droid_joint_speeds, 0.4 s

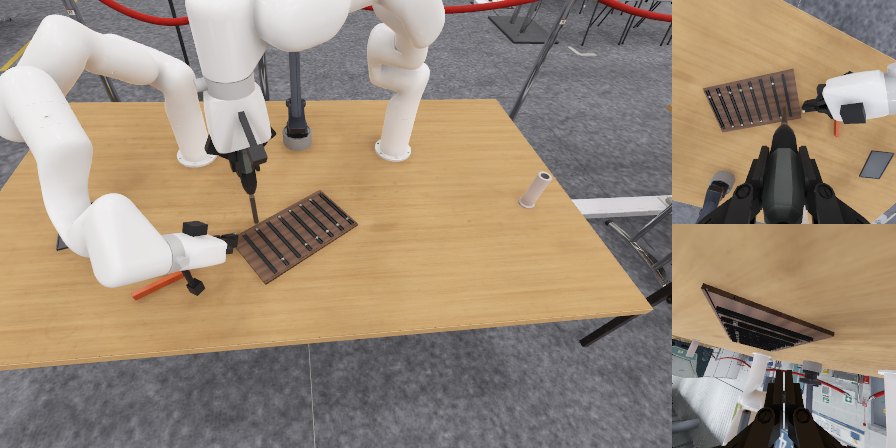R joints 140 -54 -126 97 2 82 41, 496 -179 853, -59 56 -58, -56 -80 -20, 2. L joints 31 30 25 65 -11 88 75, 472 -110 1074, -1 0 -100, 38 -92 -1, 30. Camera 1005 -18 1514, -63 11 -77, 11 99 6

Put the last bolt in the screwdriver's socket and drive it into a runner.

[0.29, -0.11, -0.12, -0.21, 0.18, 0.12, 0.49, 1.00, 0.00, 0.00, 0.00, 0.00, 0.00, 0.00, 0.00, 1.00]
